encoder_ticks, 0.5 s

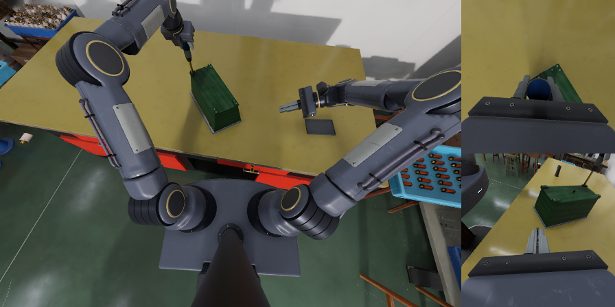R joints 27 37 6 91 36 74 33, 473 -197 936, -1 88 -48, 95 15 26, 2. L joints 1 45 11 53 -31 57 6, 714 227 1035, 49 -3 -87, -8 -100 -1, 35. Torso joints 480. Base. Camera 30 2 1470, 39 2 -92, 5 -100 0
2359,2472,2119,3083,2454,2888,2428,2,2060,2559,2171,2654,1698,2692,2114,35,480,0,0,2048

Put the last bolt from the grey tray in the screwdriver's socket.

2357,2506,2203,3206,2645,2858,2518,0,2064,2564,2170,2660,1699,2685,2114,0,481,0,0,2048
